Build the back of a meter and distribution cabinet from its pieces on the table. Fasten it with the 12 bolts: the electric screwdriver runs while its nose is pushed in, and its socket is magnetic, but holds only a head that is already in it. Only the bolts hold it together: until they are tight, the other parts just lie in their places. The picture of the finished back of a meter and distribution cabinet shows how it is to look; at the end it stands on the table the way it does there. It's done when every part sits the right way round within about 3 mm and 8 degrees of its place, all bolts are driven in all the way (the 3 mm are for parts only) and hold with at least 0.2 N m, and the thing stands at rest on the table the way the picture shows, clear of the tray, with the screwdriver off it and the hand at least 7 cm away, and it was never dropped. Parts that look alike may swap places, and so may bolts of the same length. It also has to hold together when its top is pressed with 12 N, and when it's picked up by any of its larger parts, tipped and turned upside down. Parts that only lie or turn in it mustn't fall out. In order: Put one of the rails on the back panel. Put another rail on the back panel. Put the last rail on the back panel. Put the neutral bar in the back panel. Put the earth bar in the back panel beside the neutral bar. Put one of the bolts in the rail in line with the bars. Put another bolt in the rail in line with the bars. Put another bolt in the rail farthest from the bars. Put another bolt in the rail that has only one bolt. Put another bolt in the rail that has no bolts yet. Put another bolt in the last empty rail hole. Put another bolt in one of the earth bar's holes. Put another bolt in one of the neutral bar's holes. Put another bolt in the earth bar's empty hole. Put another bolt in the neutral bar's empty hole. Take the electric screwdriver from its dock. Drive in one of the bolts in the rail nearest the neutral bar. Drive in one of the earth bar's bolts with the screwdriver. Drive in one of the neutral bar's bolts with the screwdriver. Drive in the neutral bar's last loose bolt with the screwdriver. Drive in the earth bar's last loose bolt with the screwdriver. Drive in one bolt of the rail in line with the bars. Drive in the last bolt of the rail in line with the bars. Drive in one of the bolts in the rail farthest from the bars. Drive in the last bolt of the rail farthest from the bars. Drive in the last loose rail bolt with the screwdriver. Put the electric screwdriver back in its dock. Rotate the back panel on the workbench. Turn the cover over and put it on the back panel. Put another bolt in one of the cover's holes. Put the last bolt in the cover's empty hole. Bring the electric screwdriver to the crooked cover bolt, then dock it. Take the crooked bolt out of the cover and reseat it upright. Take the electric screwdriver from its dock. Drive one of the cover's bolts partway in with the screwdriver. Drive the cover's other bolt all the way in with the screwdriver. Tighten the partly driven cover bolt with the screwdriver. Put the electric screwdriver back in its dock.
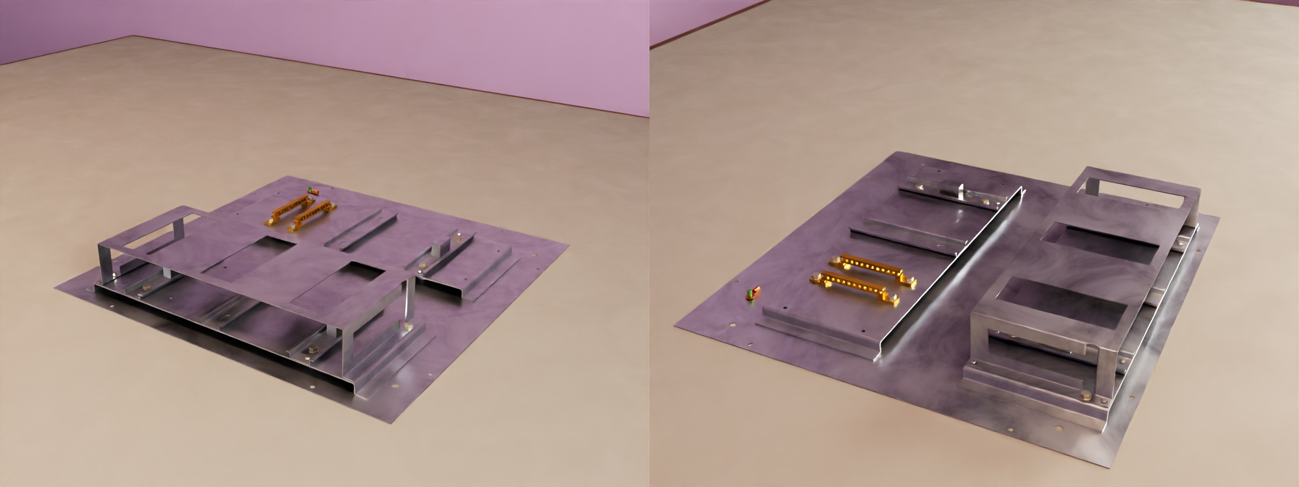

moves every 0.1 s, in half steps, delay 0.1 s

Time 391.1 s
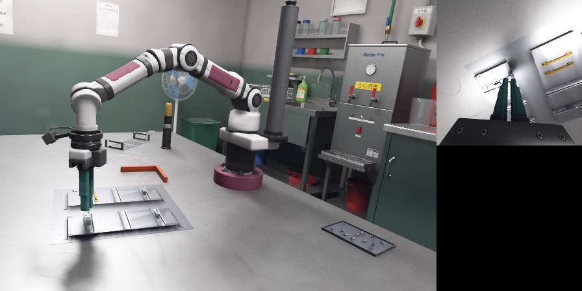C513 R431587430502600500513499599005

R498510498
R498510498
R500508500
R500506500
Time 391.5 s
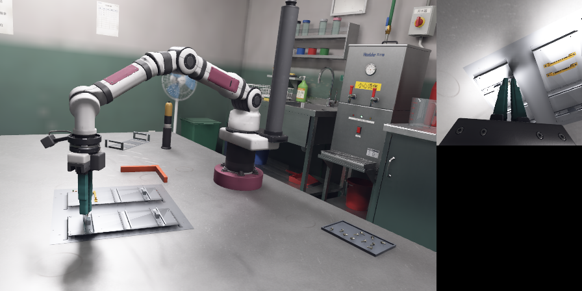C513 R431589430502600500513499599005

R500504500
hold
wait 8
R500502500
hold
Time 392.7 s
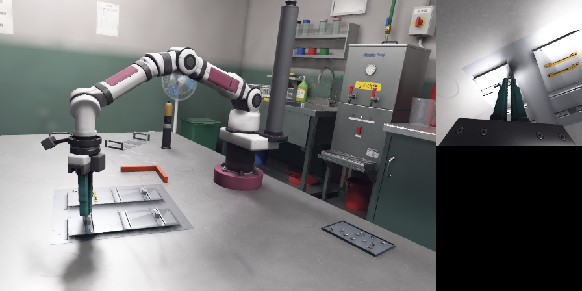C513 R431589430502600500513499599005

R500504500
R500504500
R498504500
R500502500500510500500
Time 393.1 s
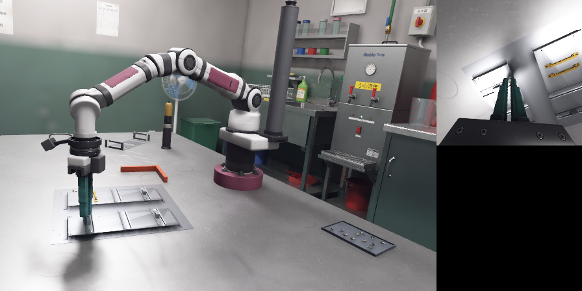C513 R431590430502600500513499599005

R500502500500526500500
R500502500500534500500
R502502502500536500500
R502502502500538500500
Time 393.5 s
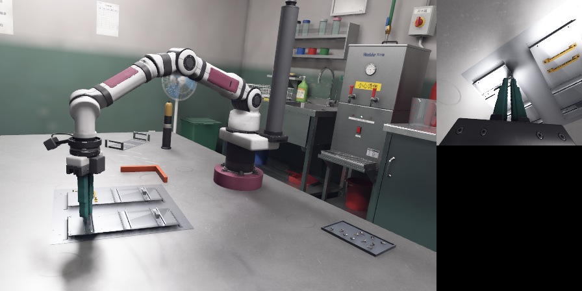C513 R431590430502600500529499596005

R500502504500538500500
R500502502500538500500
R500502502500538500500
R500502502500536500500
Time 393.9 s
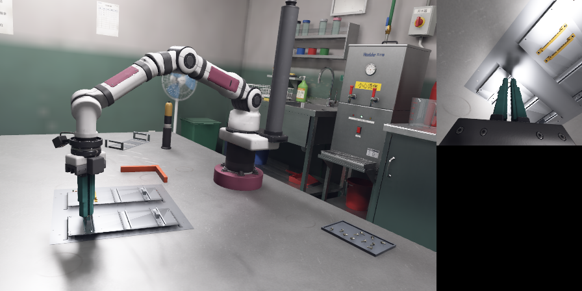C513 R431590429502600499554500584005

R500502500500536500500
R502502500502538500500
R502502502500538500500
R502502502500538500500
